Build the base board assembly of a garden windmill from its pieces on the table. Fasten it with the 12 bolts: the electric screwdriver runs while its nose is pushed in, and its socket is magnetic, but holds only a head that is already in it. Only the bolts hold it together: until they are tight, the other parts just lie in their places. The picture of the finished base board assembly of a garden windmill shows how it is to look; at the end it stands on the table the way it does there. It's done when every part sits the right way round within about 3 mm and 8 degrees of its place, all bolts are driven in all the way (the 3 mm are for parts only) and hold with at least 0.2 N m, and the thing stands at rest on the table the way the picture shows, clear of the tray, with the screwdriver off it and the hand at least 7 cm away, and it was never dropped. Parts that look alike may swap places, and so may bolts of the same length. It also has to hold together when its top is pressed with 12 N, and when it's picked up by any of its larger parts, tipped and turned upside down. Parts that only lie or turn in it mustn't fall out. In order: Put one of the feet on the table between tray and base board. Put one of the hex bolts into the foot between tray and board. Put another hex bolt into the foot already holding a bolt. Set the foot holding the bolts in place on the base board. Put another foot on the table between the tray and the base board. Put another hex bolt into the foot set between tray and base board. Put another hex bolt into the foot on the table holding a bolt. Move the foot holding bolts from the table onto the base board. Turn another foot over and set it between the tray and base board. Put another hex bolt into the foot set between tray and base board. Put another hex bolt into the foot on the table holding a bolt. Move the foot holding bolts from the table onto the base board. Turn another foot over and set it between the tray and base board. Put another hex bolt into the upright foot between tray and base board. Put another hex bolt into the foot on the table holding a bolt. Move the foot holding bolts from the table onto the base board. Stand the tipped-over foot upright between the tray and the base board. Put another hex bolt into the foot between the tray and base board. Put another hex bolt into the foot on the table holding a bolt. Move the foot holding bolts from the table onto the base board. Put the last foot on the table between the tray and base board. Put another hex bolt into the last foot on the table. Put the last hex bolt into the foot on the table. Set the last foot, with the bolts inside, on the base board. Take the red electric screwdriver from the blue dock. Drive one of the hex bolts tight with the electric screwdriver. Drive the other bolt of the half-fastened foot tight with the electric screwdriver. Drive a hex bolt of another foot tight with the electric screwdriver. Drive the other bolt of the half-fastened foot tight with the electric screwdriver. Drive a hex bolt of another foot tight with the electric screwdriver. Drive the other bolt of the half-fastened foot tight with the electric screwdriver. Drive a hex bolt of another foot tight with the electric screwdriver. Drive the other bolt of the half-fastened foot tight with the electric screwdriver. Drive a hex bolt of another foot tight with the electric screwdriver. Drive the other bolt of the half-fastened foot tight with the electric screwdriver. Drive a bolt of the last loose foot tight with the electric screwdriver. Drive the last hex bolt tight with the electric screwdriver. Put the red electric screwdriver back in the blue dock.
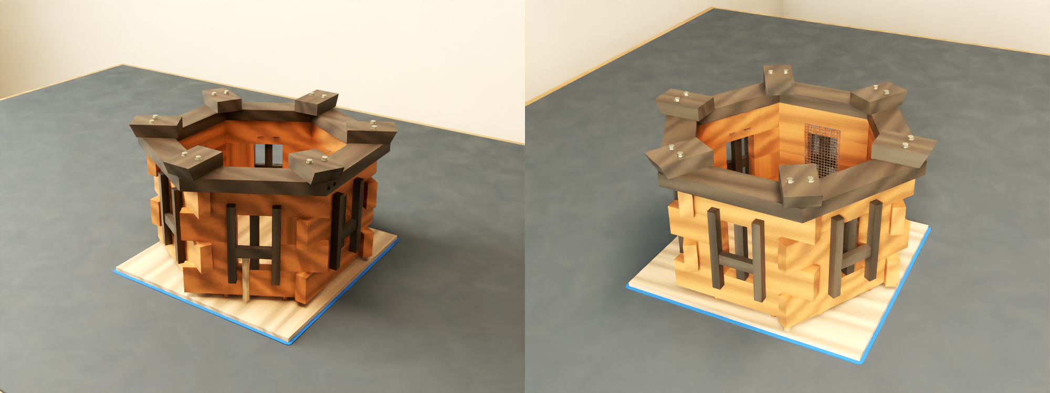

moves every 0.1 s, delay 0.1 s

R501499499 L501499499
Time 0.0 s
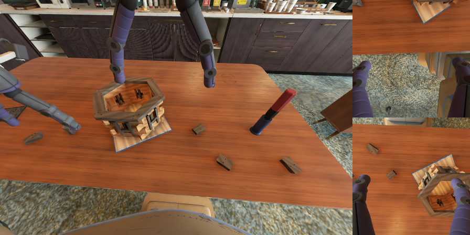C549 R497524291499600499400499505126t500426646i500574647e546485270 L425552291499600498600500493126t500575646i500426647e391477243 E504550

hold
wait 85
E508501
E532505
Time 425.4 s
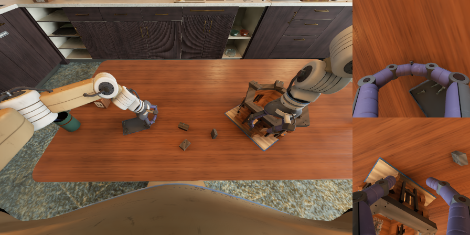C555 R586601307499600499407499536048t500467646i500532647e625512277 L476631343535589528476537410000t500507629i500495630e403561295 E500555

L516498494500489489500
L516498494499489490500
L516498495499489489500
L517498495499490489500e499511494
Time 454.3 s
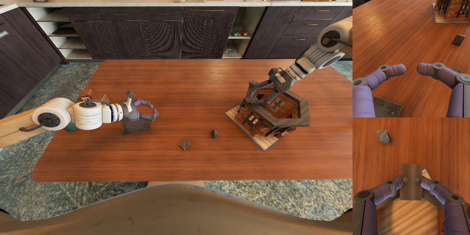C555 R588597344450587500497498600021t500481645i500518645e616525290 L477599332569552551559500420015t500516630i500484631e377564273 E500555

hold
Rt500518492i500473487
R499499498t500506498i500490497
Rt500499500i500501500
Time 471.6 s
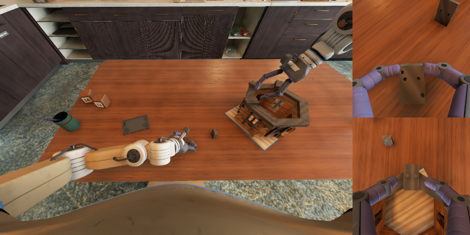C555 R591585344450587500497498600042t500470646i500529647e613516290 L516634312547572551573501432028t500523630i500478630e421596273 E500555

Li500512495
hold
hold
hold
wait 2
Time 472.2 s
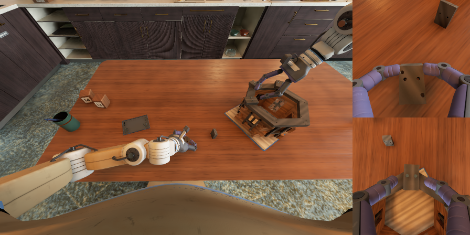C555 R591585344450587500497498600042t500470646i500529647e613516290 L516633312547572551573501432028t500523630i500478630e421596272 E500555

hold
hold
hold
hold
hold
hold
hold
hold
hold
hold
hold
hold
hold
hold
hold
hold
hold
hold
hold
hold
hold
hold
hold
hold
hold
hold
hold
hold
hold
hold
hold
hold
hold
hold
hold
hold
hold
hold
hold
hold
hold
Li500513494
hold
hold
hold
hold
hold
hold
hold
hold
hold
hold
hold
hold
hold
hold
hold
hold
hold
hold
hold
hold
hold
hold
hold
hold
hold
hold
hold
hold
hold
hold
hold
hold
hold
hold
hold
hold
hold
hold
Li500512495
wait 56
R496497496501501501500 L499497499500501498500
R491495493502502505500 L499493499501502494500e490496503
R484489487503505511500t500499500i500501500 L498486499503503488500
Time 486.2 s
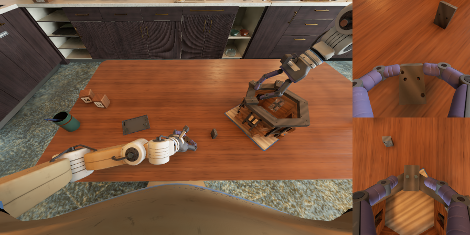C555 R589585343448585502498497600042t500470646i500529647e616517287 L516632312550571550572499431028t500523630i500478630e419596273 E500555

R476483481504508518500 L497477499505505481500
R469477477505510524500t500498500i500502500 L496471499505507475500
R465473475506511528500 L495466499506509471500
R462474473506511530500t500498500i500502500 L495463500507510469500
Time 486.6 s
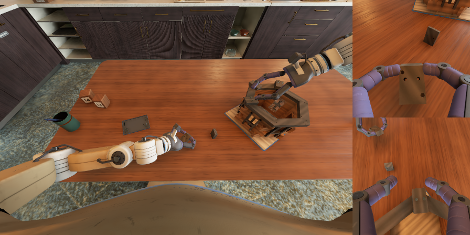C555 R577576336426566515513492599045t500469646i500531647e634528269 L515621313573547548562481424028t500523630i500478630e405593270 E500555

R462478471506510531500 L496463500506511469500
R460484470506510533500t500498500i500502500 L497462501506512469500
R458491469506509534500 L497462502506512469500e492496499
R456498470505508535500t500498500i500502500 L497463502505513469500
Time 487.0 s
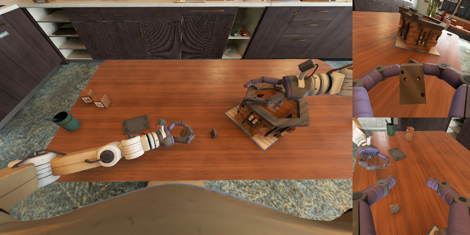C555 R562569325409529531530493595049t500467646i500532647e643538249 L515605313592508538538466414028t500523630i500478630e398591267 E500555

R457505471505507535500 L497464503505514469500
R458513472505507535500t500498500i500502500e491534519 L498463503505514470500
R458521471505507535500 L499463503505515470500
R459527472505506533500i500502500 L499463503506515471500
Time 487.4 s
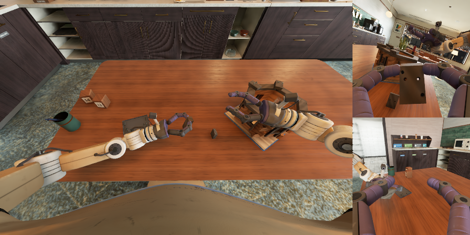C555 R545574314410482540540504592053t500465646i500534647e640552253 L515590314592466518504463407028t500523630i500478630e405594269 E500555

R459530473505505532500t500499500e452588528 L499464502506515472500
R458522477505504529500t500499500 L500464501506515472500
R458510485504503523500i500501500 L500466500505515474500
R465499494503502515500 L500471500505513479500
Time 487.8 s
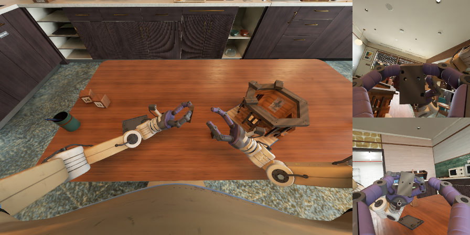C555 R530581306426447542541514590055t500464646i500535647e620582261 L515574315574433496472475407028t500523630i500478630e422596273 E500555

R476494500 L500480500503509486500
R486495502 L500487500502505491500
R494496501
hold
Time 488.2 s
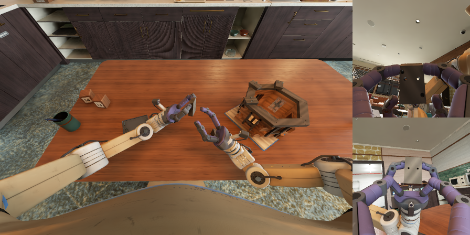C555 R524580307430443542541515590055t500464646i500536647e614587262 L515569315563424487461483410028t500523630i500478630e432595276 E500555

hold
hold
hold
R499499499
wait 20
R497495501499500499500
R494492504499500498500
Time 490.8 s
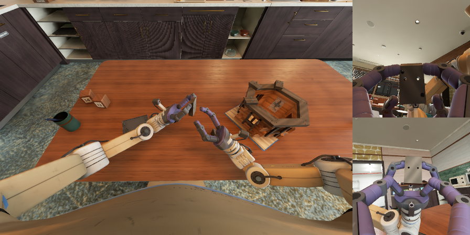C555 R523579308429444542541516590055t500464646i500536647e614587263 L515569315564424488461483409028t500523630i500478630e431595276 E500555

R491489506499500498500
R489488506499500498500
R489489506499500498500 L499498498
R491490504
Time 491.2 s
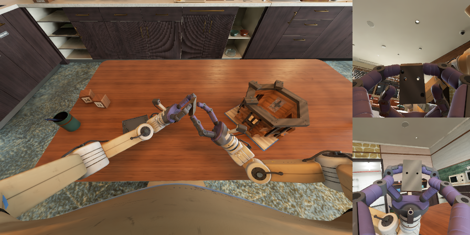C555 R520576310428446543541516590055t500464646i500536647e614585266 L515569315563424488461483409028t500523630i500478630e432595276 E500555

R494494502
R497497500 L499499499
hold
Rt500504500i500495500
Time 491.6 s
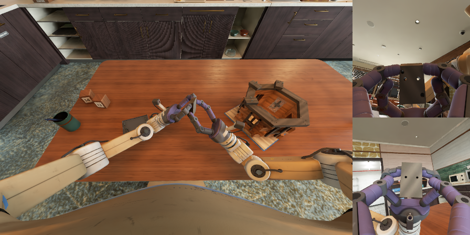C555 R518574311428446543541516590055t500464646i500536647e614584267 L515569315564424488461483409028t500523630i500478630e431595276 E500555

Rt500512500i500488500
Ri500488500
Rt500512500i500488500
Rt500503499i500495499
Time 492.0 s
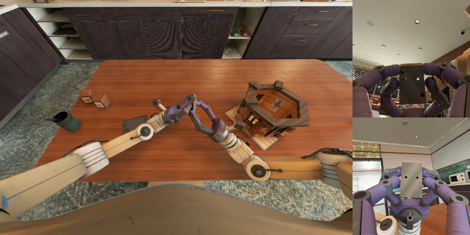C555 R518574311428446543541516590032t500476646i500524647e614584267 L515569315564424488461483409028t500523630i500478630e431595276 E500555

Rt500510497i500484495
Rt500520492i500470487
Rt500526489i500463481
hold
Rt500526488i500463481
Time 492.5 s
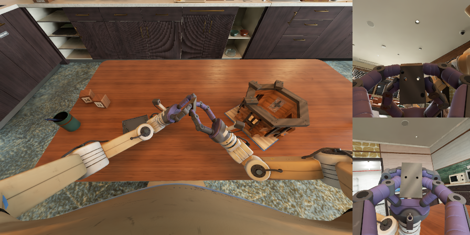C555 R518574311428446543541516590027t500478645i500522646e614584267 L515569315563424488461483409028t500523630i500478630e432595276 E500555

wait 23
Lt500495498i500508497
Lt500499500i500502500
Lt500502500i500499500
Lt500504500i500497500
Lt500506500i500494500
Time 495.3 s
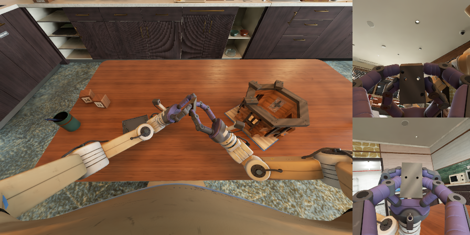C555 R518574311428446543541516590027t500478645i500522646e614584267 L515569315563424488461483409033t500525630i500476630e432595276 E500555

Lt500509502i500489502
Lt500506501i500492501
Rt500525489 Li500495501
L498500499i500499500
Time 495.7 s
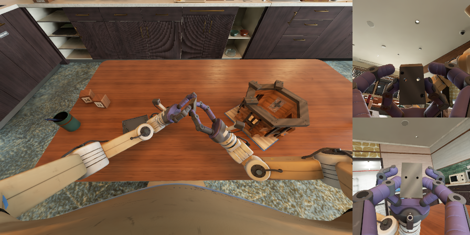C555 R518574311428446543541516590027t500478645i500522646e614584267 L515569315564424488461483409049t500533631i500467632e431595276 E500555

L495505500
L489511501
L479520503501499502500
R499499499 L473525505504496506500t500499500i500501500
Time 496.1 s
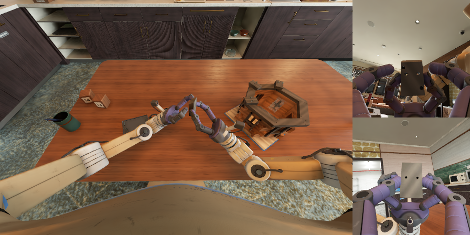C555 R518574311428446543541516590027t500478645i500522646e614584267 L511574316564425488462482409050t500533631i500467632e430596275 E500555

R501500498 L472524509510492514500t500497499i500506498
R503503497500500499500 L475521511515489522500t500494498i500509497
R504509498498502497500 L477518512518488525500t500492498i500512496
R503514500495504494500 L477518512519489525500t500497500i500501501
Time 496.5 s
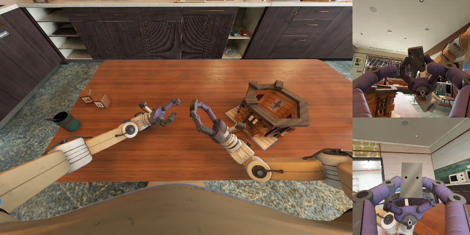C555 R520576311427448544543516589027t500478645i500522646e615584265 L501584320584447486479492403035t500527629i500476629e413589279 E500555

R501518503491506490500 L476517512520491525500e458467514
R498521506489507486500 L476518513521493526500t500500501i500498502
R497522508488508485500 L476518512522495526500t500499500
R497523508487509485500e504494502 L477518513522496526500t500501500
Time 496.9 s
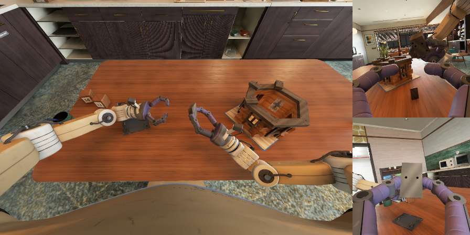C555 R519585314425468558554520582027t500478645i500522646e619582264 L492593326598484487489516402035t500526630i500475631e397575285 E500555

R497524508487509484500 L478518513522498526500t500498499i500505498
R497523508487508484500 L479518512521500526500t500495498i500509497
R496524508487508484500 L479518512522502526500t500492497i500512495
R495523508487508484500 L480518512522503527500t500495499i500507498
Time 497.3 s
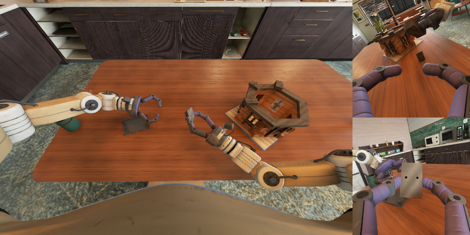C555 R517596318429496570568521570027t500478645i500522646e618582265 L483602332597523489480540411022t500522628i500483628e391558290 E500555

R495523508487508483500 L481517512521505527500t500494499i500507498
R496522509487508484500 L481517512520507527500t500497500i500503500
R495523509487508484500e483503517 L482517511519509527500t500495499i500506499
R495524510486508484500 L482517512518510527500i500503500
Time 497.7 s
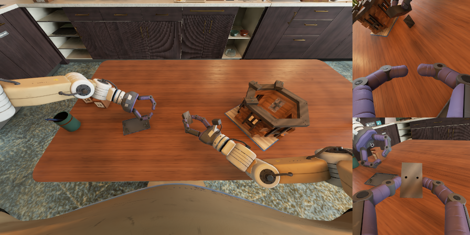C555 R515609323441528576581515557027t500478645i500522646e613584269 L474612338577563494452553430009t500515627i500490626e393543295 E500555

R495524510486508483500 L482517512517511527500t500495499i500505499
R495524509486507483500 L481517513516513528500t500497501i500502501
R495523508486507484500 L481518513515514528500t500501503i500495504
R494523508486507484500 L482518513514514529500i500496504
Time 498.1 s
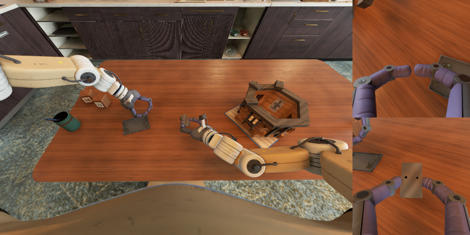C555 R513619328456552573587507548027t500478645i500522646e604584277 L466620343551586498425544450004t500512628i500491627e403532300 E500555

R494522508487507484500e473521495 L484518511511514528500t500500502e542494514
R497522506489506486500e468535478 L486520510509515527500t500499500
R500523502492504491500 L488524507507513522500t500497499i500504499e539515510
R500520500496502496500e485516485 L492525505504508515500t500495497i500508496
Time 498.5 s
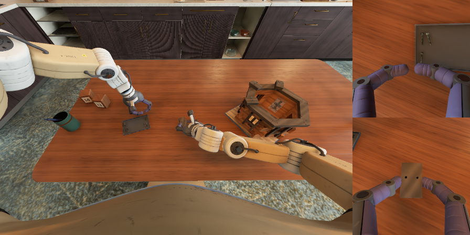C555 R511629331473569567592497540027t500479645i500522646e594592274 L458630348518598504406519472006t500512629i500489630e418532305 E500555

R499513500 L496523500502504508500t500499501i500500501
R500510498499500499500 L499518498
L501505499
L501502498500499500500
